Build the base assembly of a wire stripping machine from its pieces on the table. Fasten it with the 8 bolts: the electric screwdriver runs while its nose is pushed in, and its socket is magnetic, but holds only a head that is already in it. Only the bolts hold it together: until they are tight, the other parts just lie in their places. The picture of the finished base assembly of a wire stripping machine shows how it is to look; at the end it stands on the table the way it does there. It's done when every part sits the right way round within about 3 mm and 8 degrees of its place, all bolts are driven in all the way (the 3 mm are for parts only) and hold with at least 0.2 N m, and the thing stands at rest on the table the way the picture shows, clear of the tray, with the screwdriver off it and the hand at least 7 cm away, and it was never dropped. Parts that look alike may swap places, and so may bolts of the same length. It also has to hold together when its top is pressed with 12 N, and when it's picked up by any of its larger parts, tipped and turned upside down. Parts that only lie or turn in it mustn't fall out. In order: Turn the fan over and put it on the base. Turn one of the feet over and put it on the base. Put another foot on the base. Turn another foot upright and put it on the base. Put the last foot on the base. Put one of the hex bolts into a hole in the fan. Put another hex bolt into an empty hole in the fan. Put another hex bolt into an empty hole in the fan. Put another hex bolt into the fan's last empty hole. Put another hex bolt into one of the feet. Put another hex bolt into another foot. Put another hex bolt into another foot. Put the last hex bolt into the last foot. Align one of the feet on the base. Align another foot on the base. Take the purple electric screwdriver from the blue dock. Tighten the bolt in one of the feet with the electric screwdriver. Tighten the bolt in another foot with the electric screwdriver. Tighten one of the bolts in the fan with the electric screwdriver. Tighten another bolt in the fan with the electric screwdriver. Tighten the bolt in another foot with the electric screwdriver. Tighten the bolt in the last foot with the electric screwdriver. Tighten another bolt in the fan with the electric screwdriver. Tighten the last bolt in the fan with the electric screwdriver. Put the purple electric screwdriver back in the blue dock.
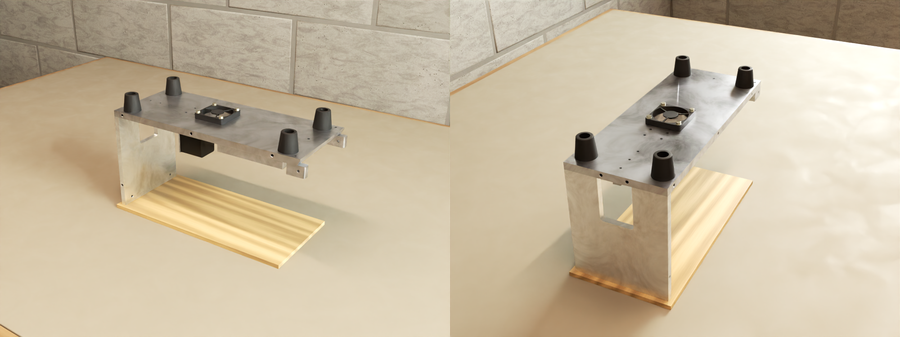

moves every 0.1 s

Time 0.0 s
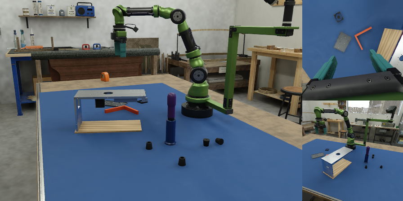C515 R460542628500600500539500408094e537491613

hold
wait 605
R502503501501500499500
R505510504502499496500
R510518508504498493500
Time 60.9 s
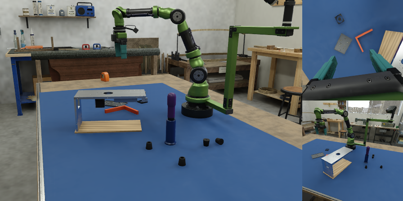C515 R462546630504600502540500408094e536491613

R515526512506497489500
R518532516508496486472
R519535519509495485500
R519537519509495484500
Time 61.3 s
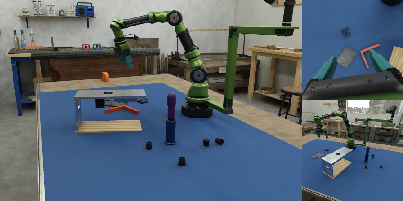C515 R470560637524596515546503411087e533492613

R519537518509496484500
R520536518509496485500
R520535518509495485500
R519534518509495484500
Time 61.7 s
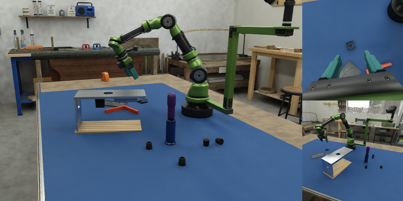C515 R477574644541586529552504415066e525497613

R517533518509496484500
R516533518509496485500
R516533519509495485500
R516533519509495485500
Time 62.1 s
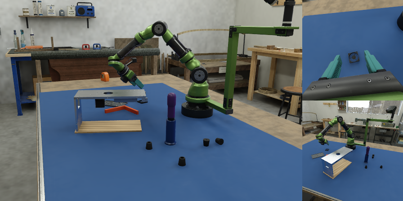C515 R486591654559567545559502419066e514505613

R516532517508496485500
R514531514507496488500
R510530510505497492500
R506526506503498495500
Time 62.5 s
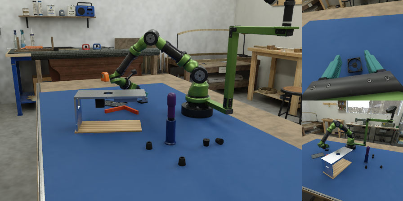C515 R491603659566552554563500422066e503516612

R503519503
R501511501
R500505500500500500500
hold
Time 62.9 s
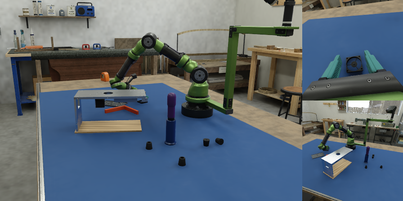C515 R491609660567550555564500423066e500520613

hold
hold
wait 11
R499502500
R499508499
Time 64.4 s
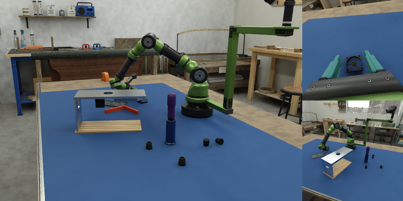C515 R491610660567550555564500423066e500521613

R499512499
R499509499
R500505500e499503504
R500502500
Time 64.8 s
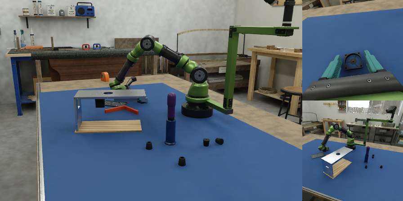C515 R491613660567550555564500423066e499523613

R500500500500501500500
R500500500500501500477
hold
hold
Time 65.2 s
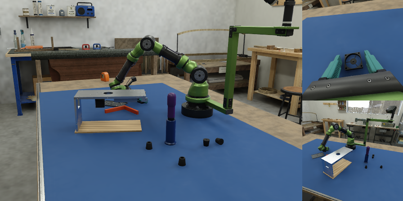C515 R491613660567550554563500422065e499523614

hold
hold
hold
hold
R500500500500500500495
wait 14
R501498500499500502500
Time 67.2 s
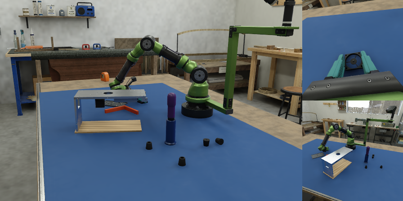C515 R491613660567550554563500422047e499523614

R501497500497500505500
R501496501493500509500
R501496501490500512500
R501496500488500515500
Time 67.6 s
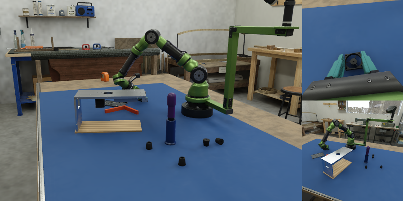C515 R492612660558566547563500423047e505515617

R501496500488500515500
R501496500488500515500
R501497500488500515500
R501498500488500515500
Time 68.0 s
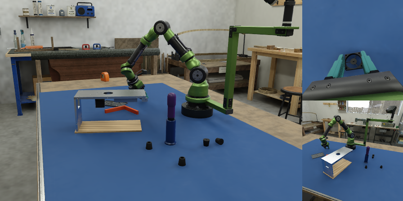C515 R492610660541585533563500423047e517504623

R501498501488500515500
R500498501488500515500
R500499501488500515500
R500500500488500515500e521490506
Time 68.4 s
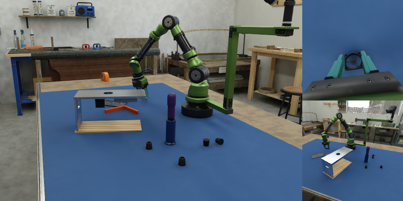C515 R492609660520597516563500423047e528498628

R500500499488500515500e518492502
R500500500488500515500e516494504
R500501500488500515500e514496507
R500501499488500515500
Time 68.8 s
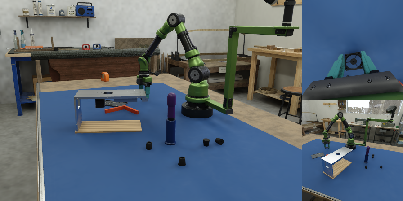C515 R492610660497600497563500423047e536495630

R499501499487500515500
R499502499487500515500
R498503499488500515500
R498503499488500515500
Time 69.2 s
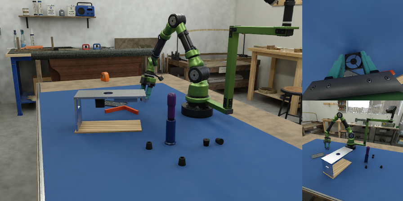C515 R492610660478596480563499422047e537495634

R498503499489500515500
R498504500492500512500
R498504500495499508500
R499503500
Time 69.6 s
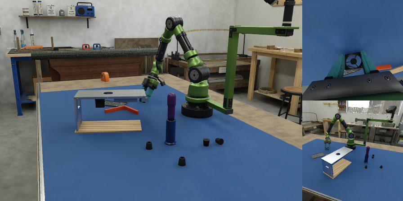C515 R491612660462587468564500423047e534499638

hold
R500500500500500500500
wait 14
R500500500500500500517
hold
hold
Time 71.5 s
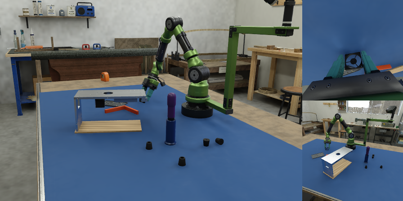C515 R491612660462586468564500423057e533499638

hold
hold
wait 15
R500500499503500495500e492498488
R499499499508500490500
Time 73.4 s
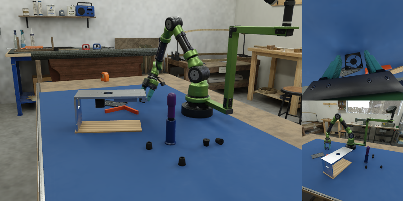C515 R491612660464588469564499423064e532499636

R498498498511500487500
R498499498511500487500
R498499498511500487500
R498499498511500486500
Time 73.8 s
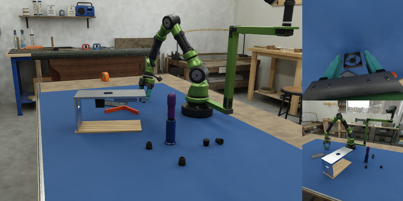C515 R490612659482597485564500423064e528497625

R497499498510500486500
R497500499510500487500
R498501499511500487500
R498500499511500487500
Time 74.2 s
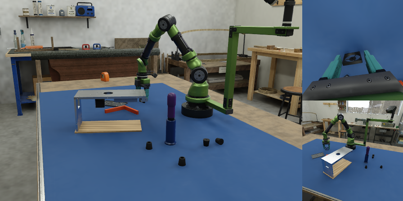C515 R489612658502600502564500423064e522499614

R498500499511500487500e479513472
R497500499511500487500
R497500498510500486500
R498500499510500486500
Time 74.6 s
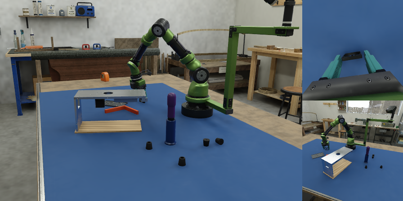C515 R488612658522596518564500423064e513505602

R499500499510500488500
R499500498509500490500
R499500498506500493500
R499500499504500495500
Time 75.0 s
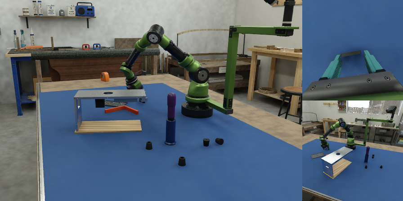C515 R487612657536588530564500423064e508512594

hold
hold
R500500500500500500479
hold
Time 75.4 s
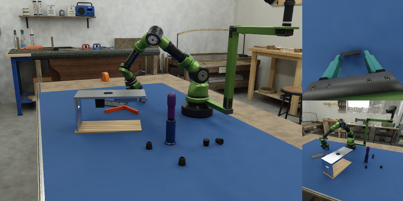C515 R487612657538587532564500423064e507513593

hold
hold
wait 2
R500500500500500500495
R500497500
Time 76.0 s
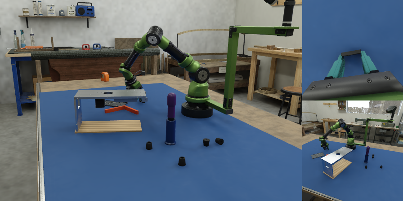C515 R487612657538587532564500423047e507513593

R500493500
R499489500
R499487500
R500491500
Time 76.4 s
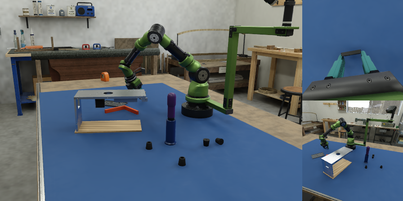C515 R487607657538587532564500423047e509511593

hold
hold
hold
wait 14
R498498497498499500500
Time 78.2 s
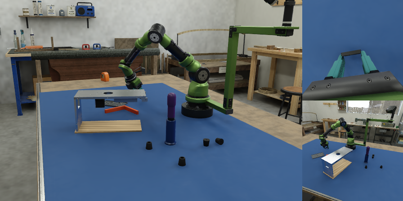C515 R487607657538587532564500423047e509511593

R495494491496497502500
R491489483492496504500
R486485475488494505500
R484482470486493505500
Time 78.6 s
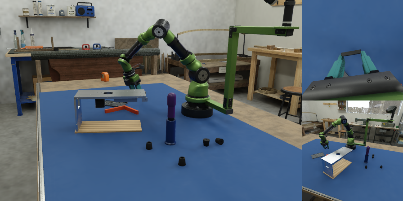C515 R483602649532592524569495428047e515505595

R485481468485493506500
R485482467484493506500
R484483466484492506500
R483482465484492507500
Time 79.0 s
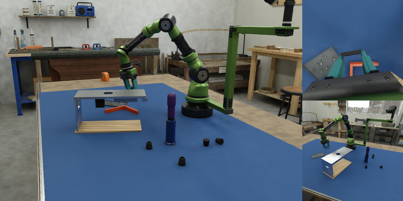C515 R476593632521598502579484441047e522498599

R483481464484493507500
R485480464484493506500e509494502
R487480464484492506500
R489481463485492507500
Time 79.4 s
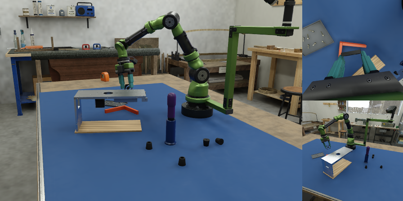C515 R470584616513597480587480455047e527495601

R490481462485492507500
R491482461484492506500
R491483462484493506500
R491483462484493506500
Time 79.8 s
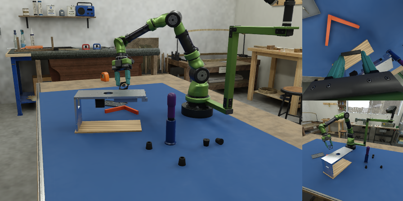C515 R466576599507591459593479471047e530493602

R491482462484492506500
R491482462484492507500
R492482461484493507500
R491482461485493506500
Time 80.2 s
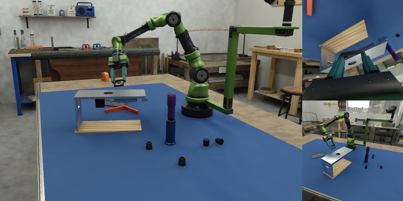C515 R463568582505579439598483487047e531493603

R489482461485492506500
R488486461484492507500
R488491461484493507500
R489497463485493506500
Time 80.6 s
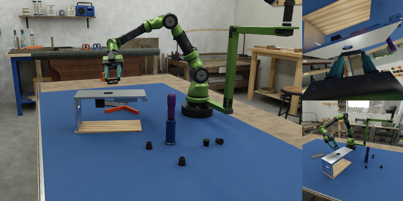C515 R458562564507563422600491502047e526496602

R490503466485493506500
R492510472487494505500e481513495
R494515479490496504500
R497516487494498503500
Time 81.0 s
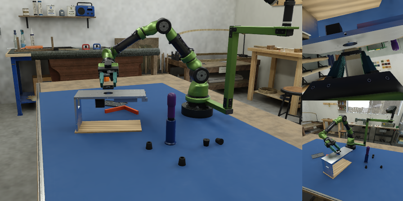C515 R455566553510550414599498511047e518502600

R499514495498499501500
R500509499
R500504500
hold
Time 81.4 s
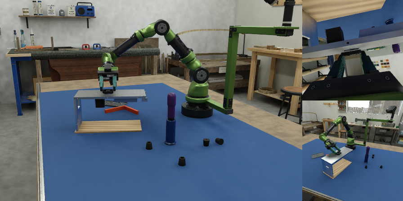C515 R455570552511548413599499512047e516503600

hold
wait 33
R500501501499500501500
R500502501498501502500
R500503500
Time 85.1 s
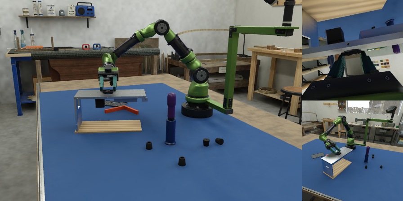C515 R455571552510547412599501511047e516503601

R500502499
hold
R500501500
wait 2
R500500500
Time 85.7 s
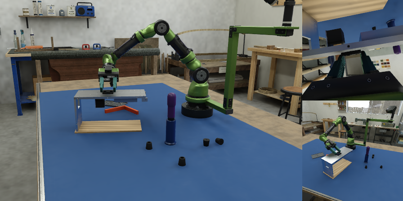C515 R455572552509547412599501511047e515503601

hold
hold
hold
hold
hold
hold
hold
hold
hold
hold
hold
hold
hold
hold
hold
hold
hold
hold
hold
hold
hold
hold
hold
hold
hold
hold
hold
hold
hold
hold
hold
hold
hold
hold
R501501500501500499500
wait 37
R500501500500500500515
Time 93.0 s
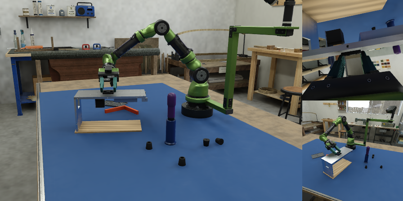C515 R455572552510547412599500511047e515503600

R500501500500500500513
hold
hold
hold
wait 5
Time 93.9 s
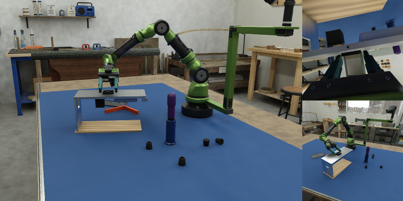C515 R455572552510547412599500511060e515503600

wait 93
R501496500
R502490498
R510485494501499500500
R524482489502497501500
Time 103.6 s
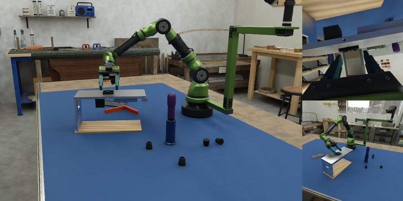C515 R457568551510548413599500512060e518501600

R535481484503496502500
R540481480504495501500
R541481478504495501500
R541481478504495501500
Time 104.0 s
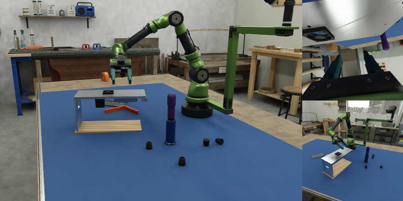C515 R474560543514553416598502518060e534492599

R542481479504495501482
R544481479504495502500
R545483479504495502500
R546486479504495501500
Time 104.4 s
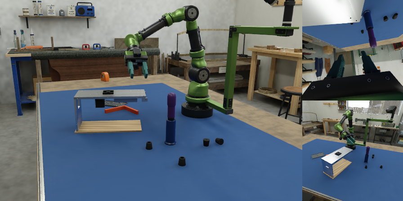C515 R491552535518558420597503524049e551486601

R546490479504494501500
R544494479504494501500
R544497478504495501500
R545499477504495501500
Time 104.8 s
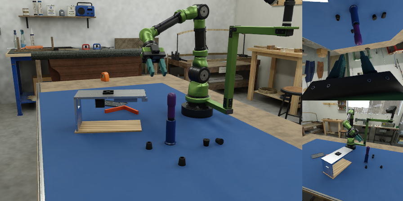C515 R514548525523563426594503533042e563485605

R545500477503495501500
R546502478503495501500
R546503479504495502500
R545503478504496502500
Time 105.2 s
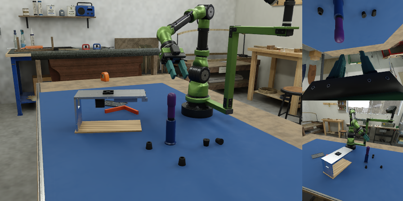C515 R534549515527568432592503540042e569485608

R544505477504495501500
R543511477504494501500
R538521481504494502500
R527533488505494502500
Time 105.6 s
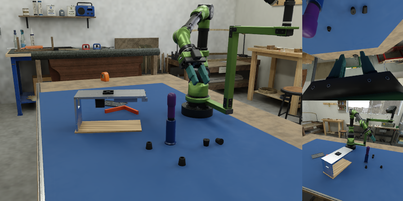C515 R553555506530573439588503548042e568485606

R517543493505494501500
R509548497504495501500
R504550500504496502500
R502551500504495502500
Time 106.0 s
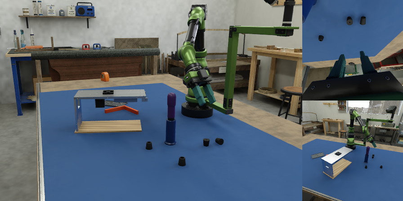C515 R559575504533578447584501554042e559486595

R502551500503495501500
R502551501503496501500
R501546502503497502500
R499537502502498501500
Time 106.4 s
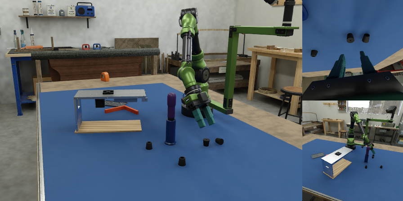C515 R559598504535581453580500560042e546492581

R498527502501499500500
R498519502e489509489
R498511502
R499505501
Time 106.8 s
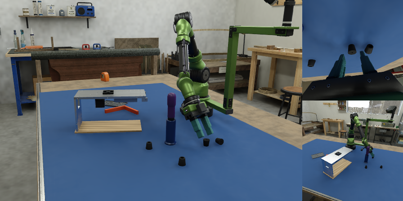C515 R559607505535582454579500561042e539496576

R500501500
hold
hold
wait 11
R500502500
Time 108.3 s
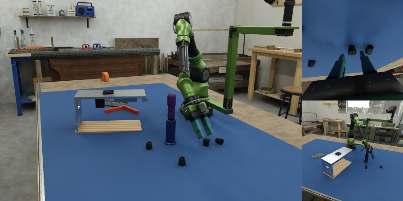C515 R559607505535582454579500561042e539496576

R500507500
R500512500
R500513500
R500510500
